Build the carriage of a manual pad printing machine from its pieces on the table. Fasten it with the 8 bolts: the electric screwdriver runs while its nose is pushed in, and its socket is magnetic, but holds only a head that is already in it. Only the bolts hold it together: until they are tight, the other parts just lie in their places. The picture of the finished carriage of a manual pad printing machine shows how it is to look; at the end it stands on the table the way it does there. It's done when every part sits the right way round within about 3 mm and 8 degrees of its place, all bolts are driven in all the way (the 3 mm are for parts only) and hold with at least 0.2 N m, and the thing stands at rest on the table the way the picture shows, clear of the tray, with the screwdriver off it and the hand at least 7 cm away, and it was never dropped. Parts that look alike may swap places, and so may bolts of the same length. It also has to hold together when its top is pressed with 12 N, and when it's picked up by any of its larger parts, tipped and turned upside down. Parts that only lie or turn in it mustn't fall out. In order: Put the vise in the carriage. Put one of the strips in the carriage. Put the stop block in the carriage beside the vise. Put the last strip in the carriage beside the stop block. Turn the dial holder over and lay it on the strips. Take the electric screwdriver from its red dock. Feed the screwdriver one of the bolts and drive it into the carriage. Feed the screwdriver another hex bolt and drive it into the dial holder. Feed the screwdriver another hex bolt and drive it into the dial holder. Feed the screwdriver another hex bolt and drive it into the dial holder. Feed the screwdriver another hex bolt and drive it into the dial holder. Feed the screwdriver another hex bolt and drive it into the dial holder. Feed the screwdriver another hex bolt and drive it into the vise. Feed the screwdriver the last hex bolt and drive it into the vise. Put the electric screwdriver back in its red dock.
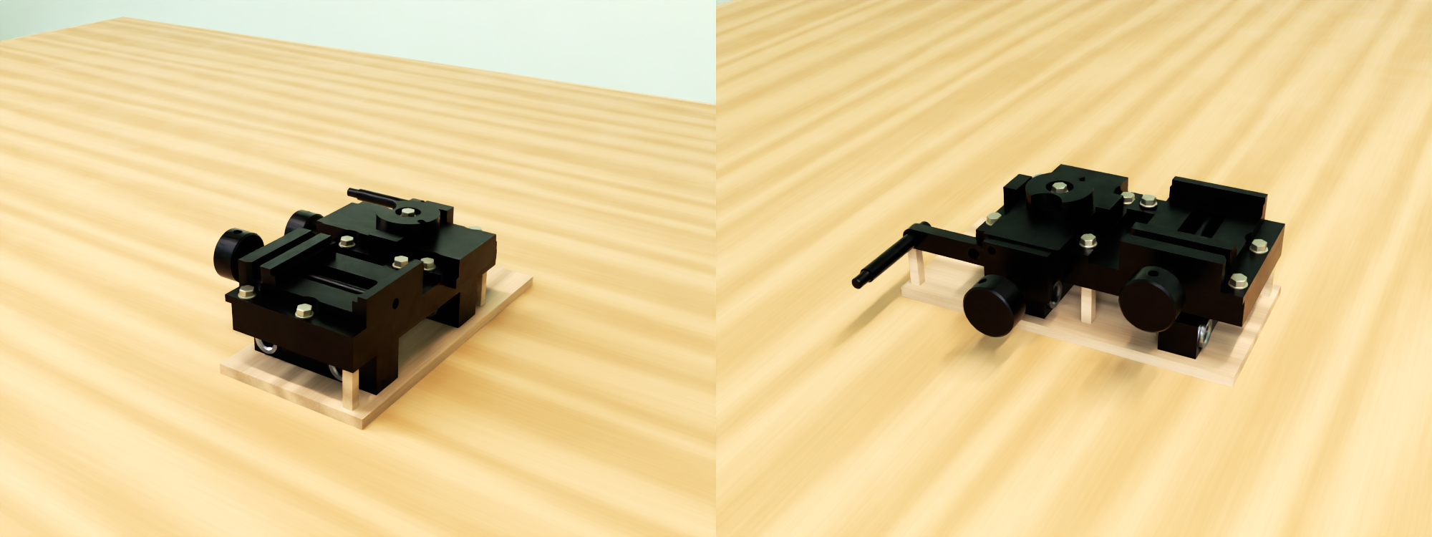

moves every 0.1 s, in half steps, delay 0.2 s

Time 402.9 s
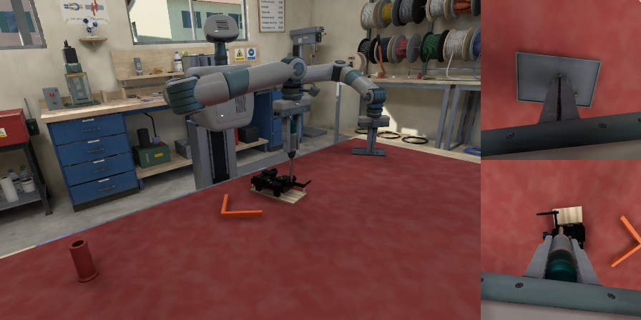C520 R538580480499600501418500443034e457524457 L650620574500600500599500489003e631527653

hold
hold
hold
hold
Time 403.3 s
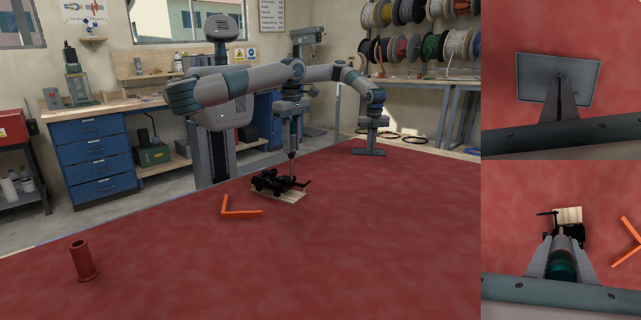C520 R537580480499600501418500443034e457525457 L650620574500600500599500489003e631527653

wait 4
L498498501
R498500501 L497488499
R498506501 L495476498500504500500
R496510501 L483464483494522502500
R496510501 L467462467489546504500e500486494
